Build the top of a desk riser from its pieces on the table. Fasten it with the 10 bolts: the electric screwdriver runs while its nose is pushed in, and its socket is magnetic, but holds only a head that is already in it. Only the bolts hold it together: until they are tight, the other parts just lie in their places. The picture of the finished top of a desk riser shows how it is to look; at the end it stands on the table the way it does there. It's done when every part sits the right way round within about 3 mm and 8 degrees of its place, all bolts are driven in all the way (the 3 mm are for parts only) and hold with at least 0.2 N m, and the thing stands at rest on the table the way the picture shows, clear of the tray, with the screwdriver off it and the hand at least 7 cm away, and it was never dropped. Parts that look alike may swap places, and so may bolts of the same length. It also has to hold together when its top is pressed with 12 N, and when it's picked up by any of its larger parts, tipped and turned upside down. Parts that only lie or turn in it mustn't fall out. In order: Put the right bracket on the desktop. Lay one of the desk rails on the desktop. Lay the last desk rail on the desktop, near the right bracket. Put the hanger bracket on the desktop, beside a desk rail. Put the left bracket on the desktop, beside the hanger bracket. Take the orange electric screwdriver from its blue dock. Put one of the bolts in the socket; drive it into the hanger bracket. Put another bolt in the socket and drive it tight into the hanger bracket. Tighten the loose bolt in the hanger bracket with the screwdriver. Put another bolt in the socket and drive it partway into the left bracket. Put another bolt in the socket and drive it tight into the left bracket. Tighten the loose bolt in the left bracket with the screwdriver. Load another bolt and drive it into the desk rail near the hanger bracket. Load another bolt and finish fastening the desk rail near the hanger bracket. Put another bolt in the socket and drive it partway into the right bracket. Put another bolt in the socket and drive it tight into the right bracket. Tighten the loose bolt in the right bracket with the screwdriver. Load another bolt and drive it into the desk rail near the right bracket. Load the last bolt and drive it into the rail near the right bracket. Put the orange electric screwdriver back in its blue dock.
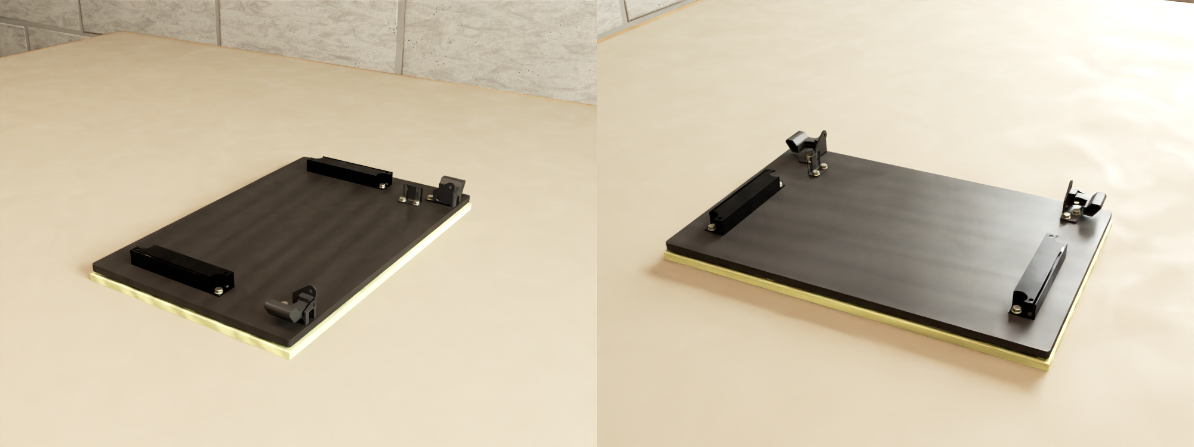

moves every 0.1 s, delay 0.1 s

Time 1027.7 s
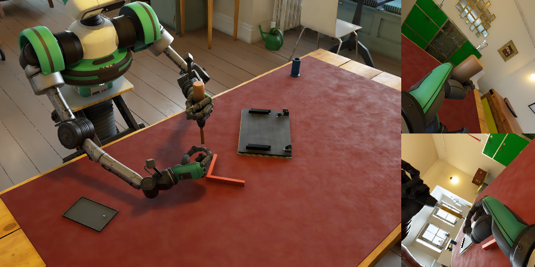C535 R507703523543473586589494454000t517539606i519551607m506544570r490541563l479540557e398700539 L496660506456506410410504544000t515451621i523457623m505454623r491467564l479464565e498698635

hold
hold
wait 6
R499500499
R496502493t500499500i500501500m500500501
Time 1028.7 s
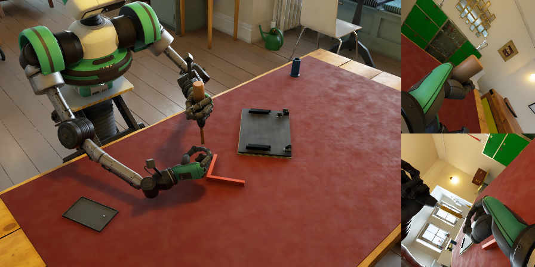C535 R507703523543473586589494454000t517539606i519551607m506544570r490541563l479540557e398700539 L496660506456506410410504544000t515451621i523457623m505454623r491467564l479464565e498698635

R492505486t500501500i500500501m500500505r500499504l500499503
R485506480498502504500i500499500
R479503478496504508500t501507496i501493496m500500501r500500501l500499501 L500499501
R475500481494506512500t502513492i503487491m500500497r500500497l500500497e453514486 L505500503500498500500
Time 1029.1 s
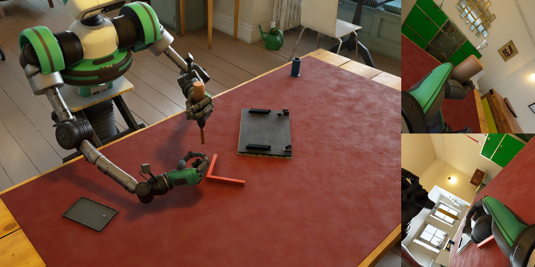C535 R503705516546476586588497452000t517540606i519551608m506543574r491540566l479539559e397699537 L496660506456506410410504544000t515451621i523457623m505454623r491467564l479464565e498698635

R474497486493507515500t503518488i504483487l501500497 L512502507500495500500
R474496489492508516500t503518488m500500497r500500497l501501497 L523506513500491500500
R476495489492508516500m500500497r500500497l501501498 L532508517500487500500e491511513
R476495490492508516500t503519488m500500497l500500498 L538511520500485500500
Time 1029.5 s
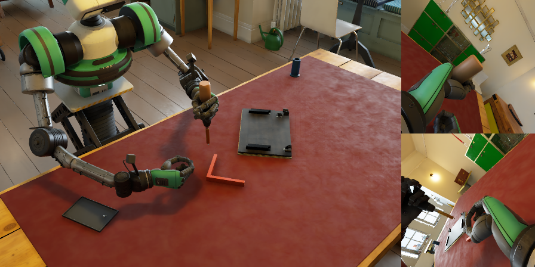C535 R493705510558496582582509443000t518541606i520550607m506544570r491540562l479540556e376703530 L503662510464505407407504536000t515451621i523457623m505454623r491467564l479464565e496700637

R476495489492508515500m500500497r499500497l500500498 L540511521500484500500e487512513
R476496489493508515500m500500497r499500497l500500498 L541512522499484500500
R476495489493508515500t502516489i503486489m500500497l500501498 L541511522499483500500e486512508
R476496489492508516500t502515490i503486490r500501498 L542512521500483501500
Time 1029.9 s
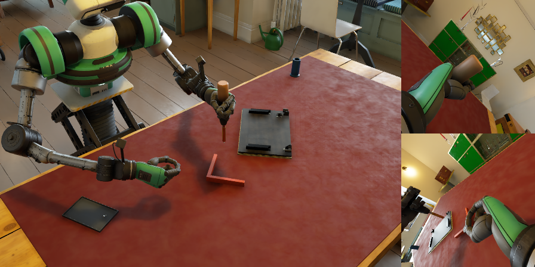C535 R483704505565518573571520432000t517541606i519550608m506544566r490540559l479540553e359696522 L521667518486504401401504514000t515451621i523457623m505454623r491467564l479464565e491705643

R477498489492507516500m500501498l500501499 L542512520500483501500
R478499489493507516500r500502499 L541512520499483501500e485510498
R478500489493508516500i503487490 L541512521499483500500
R477501489492508516500r500502500 L542510521500483500500
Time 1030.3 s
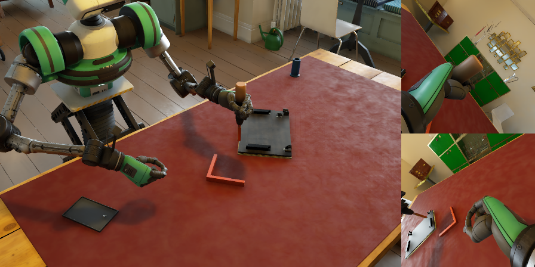C535 R474705500566541563557526422000t517541606i519550608m506545564r490541557l478541552e347684515 L539672527509502400400503491000t515451621i523457623m505454623r491467564l479464565e485710644

R478502489492508516500m500500501 L543510520500483501500e490505489
R478504490493508516500 L543510519499483501500
R479504489493508516500 L542510519499483501500e493502485
R478506489492508516500 L542510519500483501500
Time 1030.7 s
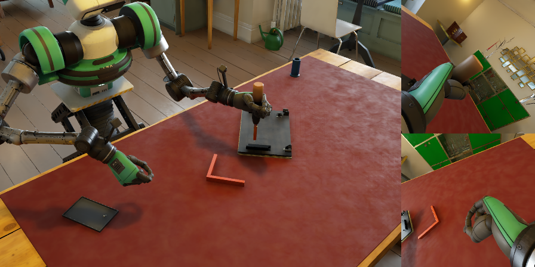C535 R464707495561562549541529413000t517541606i519550608m506545564r490543557l478541552e342677512 L558677535532501405405502468000t515451621i523457623m505454623r491467564l479464565e481712640

R478507489492508516500 L541509518500484501500
R478508489492508516500 L535511515500486501500e498497484
R479510490493507516500 L527512512500489500500e503496491
R479512490493507516500 L516517508500493500500e506497501
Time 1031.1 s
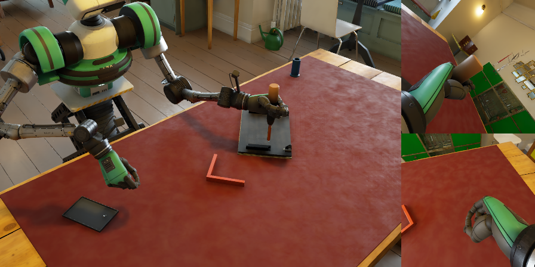C535 R455711489550580534524526406000t517541606i519550608m506545564r490543557l478541552e340673511 L574682543551500414414500449000t515451621i523457623m505454623r491467564l479464565e479712634

R480513490493508516500 L507520504500496500500
R480514491492508516500 L501518501e499501503
R480514491492508517500 L499512500
R479514490492508517500 L499505500501500501500
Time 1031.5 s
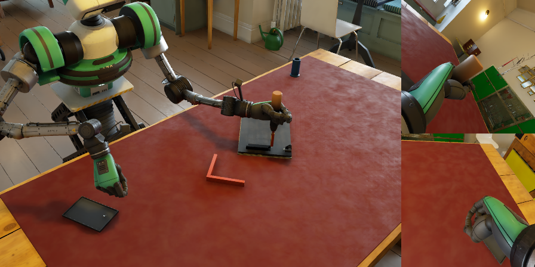C535 R446717484533592520508519402000t517541606i519550608m506545564r490543557l478541552e342673511 L577689544555499416416501445000t515451621i523457623m505454623r491467564l479464565e480711634

R479515490493508516500 L499502500
R480516490493508516500
R480515490492507516500
R483513491493506514500
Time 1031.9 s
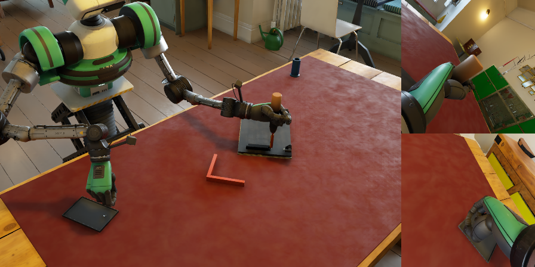C535 R436724479513599508493508401000t517541606i519550608m506545564r490543557l478541552e345674510 L577690544555500416416500445000t515451621i523457623m505454623r491467564l479464565e480711635

R486510493495505511500
R491506497497503506500
hold
hold
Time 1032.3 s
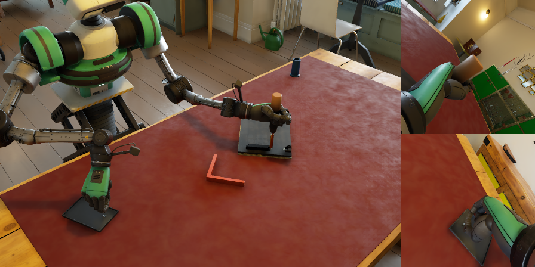C535 R431728477500600501486501401000t517541606i519550608m506545564r490543557l478541552e348676510 L577690544555500416416500445000t515451621i523457623m505454623r491467564l479464565e480711635

R500499500
hold
hold
hold
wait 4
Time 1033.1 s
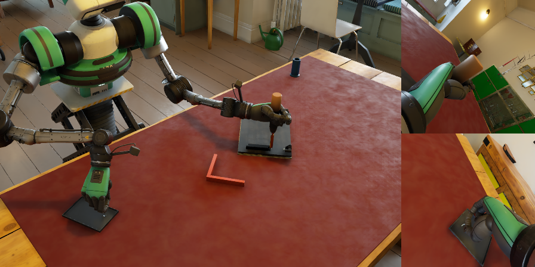C535 R431728476500600501487501401000t517541606i519550608m506545564r490543557l478541552e348676510 L577690544555500416416500445000t515451621i523457623m505454623r491467564l479464565e480711635

hold
hold
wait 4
L499501500
L499503501
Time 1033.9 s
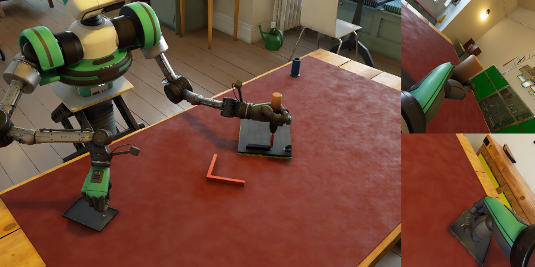C535 R431728476500600501487501401000t517541606i519550608m506545564r490543557l478541552e348676510 L577690544555500416416500445000t515451621i523457623m505454623r491467564l479464565e480711635

L498504501
L498502502
L498500502
L498499502
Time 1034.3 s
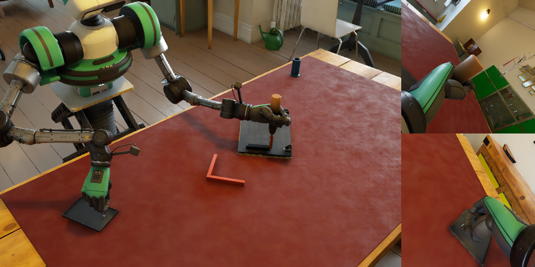C535 R431728476500600501487501401000t517541606i519550608m506545564r490543557l478541552e348676510 L577692545555500416416500445000t515451621i523457623m505454623r491467564l479464565e479712635

hold
hold
hold
L499499500
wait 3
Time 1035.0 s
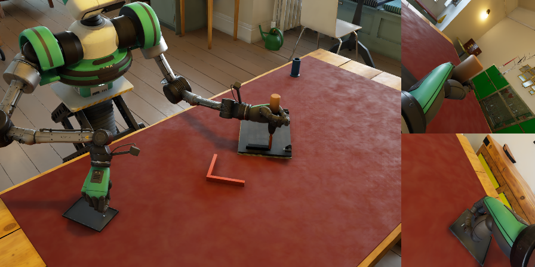C535 R431728476500600501487501401000t517541606i519550608m506545564r490543557l478541552e348676510 L576692545555500416416500445000t515451621i523457623m505454623r491467564l479464565e478712636

L500500499
hold
L500499500
L500499501500500501500
L501499501
L500499501
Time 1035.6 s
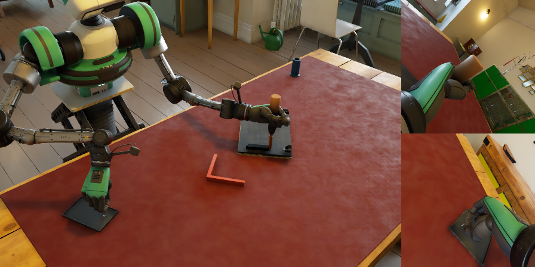C535 R431728476500600501487501401000t517541606i519550608m506545564r490543557l478541552e348676510 L576692545555500416416500445000t515451621i523457623m505454623r491467564l479464565e478712635

hold
hold
L499499500
hold
L499500500
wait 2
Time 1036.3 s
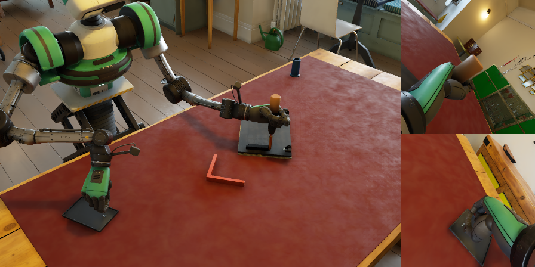C535 R431728476500600501487501401000t517541606i519550608m506545564r490543557l478541552e348676510 L576693545555500416416500445000t515451621i523457623m505454623r491467564l479464565e478712635

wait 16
L499500500
L499501500
L499501501
hold
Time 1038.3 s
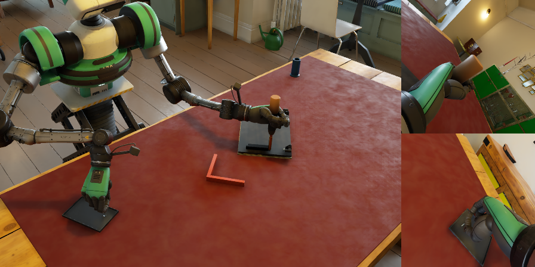C535 R431728476500600501487501401000t517541606i519550608m506545564r490543557l478541552e348676510 L576693545555500416416500445000t515451621i523457623m505454623r491467564l479464565e478712635

L499499500
L499499499
hold
L500500499
L501500499
hold
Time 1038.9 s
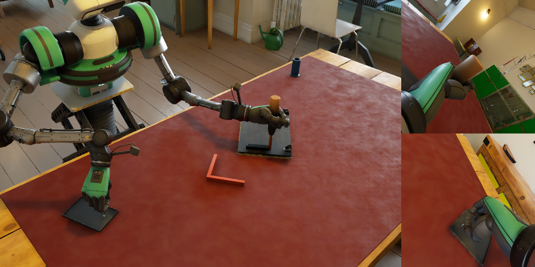C535 R431728477500600501487501401000t517541606i519550608m506545564r490543557l478541552e348676510 L576693545555500416416500445000t515451621i523457623m505454623r491467564l479464565e478712635

L501499501
L500499501
hold
L499499501
L498499501
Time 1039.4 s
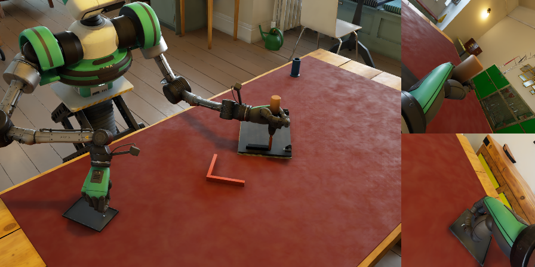C535 R431728476500600501487501401000t517541606i519550608m506545564r490543557l478541552e348676510 L576693545555501416416500445000t515451621i523457623m505454623r491467564l479464565e478712635

hold
L500500499
L500501499
L500502499
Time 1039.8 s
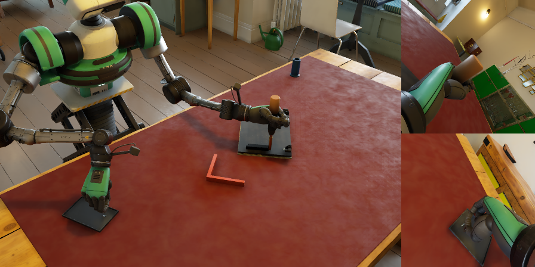C535 R431728476500600501487501401000t517541606i519550608m506545564r490543557l478541552e348676510 L576693545555500416416500445000t515451621i523457623m505454623r491467564l479464565e478712635

L500504499
R500500500500501501500 L501505499
hold
R500500500500500500500 L500504500
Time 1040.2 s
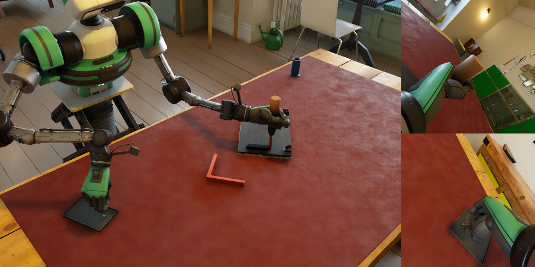C535 R431728477500600501486501401000t517541606i519550608m506545564r490543557l478541552e349676510 L576694545555501416416500445000t515451621i523457623m505454623r491467564l479464565e478712635

L500504500
hold
hold
hold
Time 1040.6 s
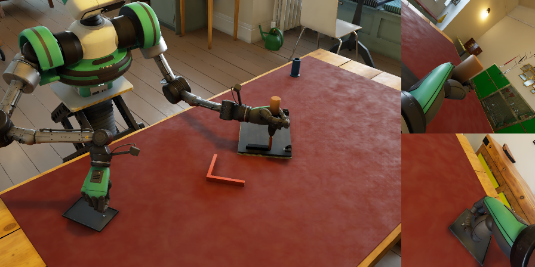C535 R431728477500600501486501401000t517541606i519550608m506545564r490543557l478541552e349676510 L576694545555501416416500445000t515451621i523457623m505454623r491467564l479464565e478712635

hold
hold
hold
hold
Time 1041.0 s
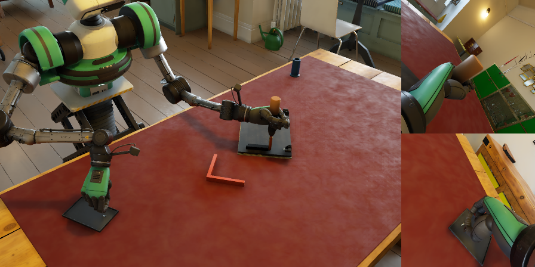C535 R431728477500600501486501401000t517541606i519550608m506545564r490543557l478541552e349676510 L576694545555501416416500445000t515451621i523457623m505454623r491467564l479464565e478712635

hold
L500504500
hold
hold
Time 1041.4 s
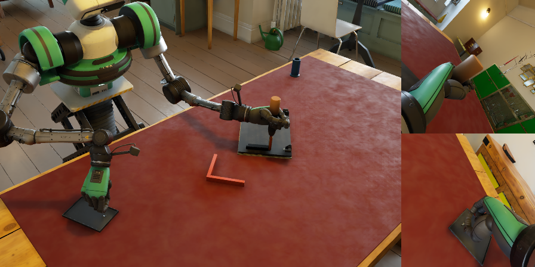C535 R431728477500600501486501401000t517541606i519550608m506545564r490543557l478541552e349676510 L576694545555501416416500445000t515451621i523457623m505454623r491467564l479464565e478712635

L500504501
hold
hold
hold
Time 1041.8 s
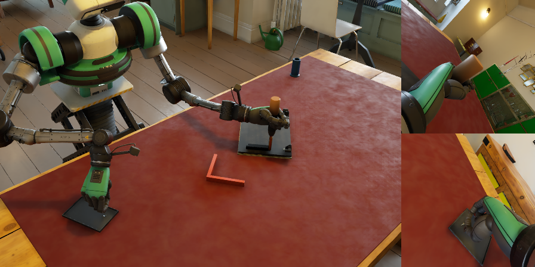C535 R431728477500600501486501401000t517541606i519550608m506545564r490543557l478541552e349676510 L576695545555501416416500445000t515451621i523457623m505454623r491467564l479464565e478712635

hold
hold
hold
L500504500
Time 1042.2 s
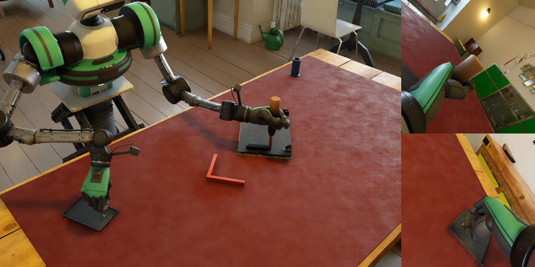C535 R431728477500600501486501401000t517541606i519550608m506545564r490543557l478541552e349676510 L576695545555501416416500445000t515451621i523457623m505454623r491467564l479464565e478712635

hold
hold
hold
hold
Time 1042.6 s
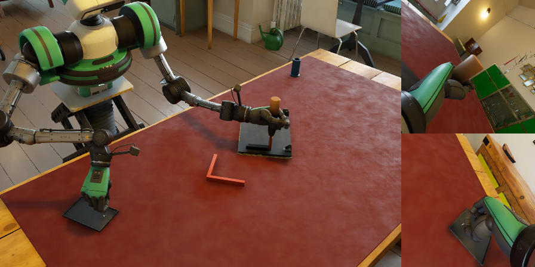C535 R431728477500600501486501401000t517541606i519550608m506545564r490543557l478541552e349676510 L576695545555501416416500445000t515451621i523457623m505454623r491467564l479464565e478712635

hold
hold
hold
L500504500
